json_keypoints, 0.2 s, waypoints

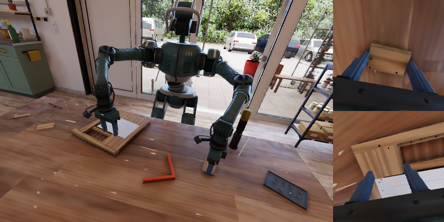R 589 -227 82, 1 6 -100, -25 -97 -6, 60. L 597 266 18, 0 -1 -100, -98 20 0, 76. Base. Camera 1106 129 563, -85 -15 -51, -22 97 8
{"right": {"points": [588.0, -234.8, 202.0, 599.2, -188.9, 84.7, 579.3, -265.9, 79.8]}, "left": {"points": [597.0, 266.4, 137.5, 549.9, 275.1, 17.4, 644.0, 255.9, 17.6]}, "base": [0.0, 0.0, 0.000]}

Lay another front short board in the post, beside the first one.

{"right": {"points": [569.2, -234.3, 220.5, 583.5, -173.1, 110.8, 556.9, -246.5, 95.3]}, "left": {"points": [595.8, 265.8, 167.5, 552.5, 273.8, 47.3, 639.8, 256.0, 47.7]}}
